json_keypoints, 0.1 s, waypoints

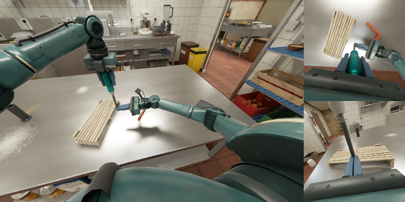R 552 3 102, 27 95 -16, 96 -27 0, 2. L 554 12 273, 2 0 -100, -27 -96 0, 35. Base. Head -21 42. Camera 108 -30 522, 69 -26 -67, -35 -93 0
{"right": {"points": [520.0, -110.7, 121.8, 541.8, 6.2, 102.4, 562.7, 0.2, 102.4]}, "left": {"points": [552.1, 12.9, 392.8, 546.8, -13.9, 272.8, 561.4, 38.8, 272.8]}, "base": [0.0, 0.0, 0.000], "head": [-0.363, 0.733]}

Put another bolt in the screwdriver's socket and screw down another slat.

{"right": {"points": [519.9, -110.7, 120.1, 535.1, 8.1, 100.4, 569.4, -1.7, 100.4]}, "left": {"points": [552.3, 13.0, 394.2, 551.4, 2.9, 274.2, 556.7, 22.1, 274.2]}, "base": [-0.1, -0.4, 0.001], "head": [-0.353, 0.733]}
